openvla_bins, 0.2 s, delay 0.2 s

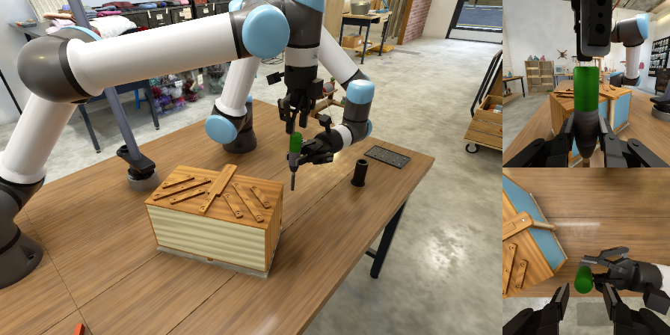R 118 -115 730, 3 82 57, 69 -43 58, 49. L 130 -30 794, -81 35 -47, -59 -45 67, 31. Camera 619, -3 -82 -57

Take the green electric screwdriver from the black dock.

129 140 135 128 128 128 145 128 128 128 128 128 128 63
